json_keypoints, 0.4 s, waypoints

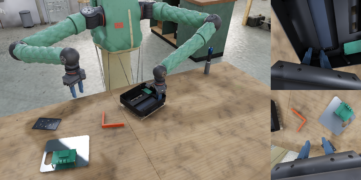R 731 -482 272, 0 0 -100, 58 -81 0, 40. L 693 20 46, 1 0 -100, -99 17 -1, 27. Camera 1693 -548 913, -76 31 -57, 39 92 -2
{"right": {"points": [731.4, -482.9, 391.8, 713.9, -457.9, 271.9, 748.8, -506.8, 271.7]}, "left": {"points": [692.2, 19.9, 166.4, 670.1, 23.6, 46.2, 716.2, 15.8, 46.5]}}

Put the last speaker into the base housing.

{"right": {"points": [731.7, -483.5, 392.3, 714.3, -457.6, 272.6, 748.9, -506.7, 272.0]}, "left": {"points": [692.0, 19.4, 164.3, 674.1, 22.6, 44.3, 710.9, 16.3, 44.4]}}
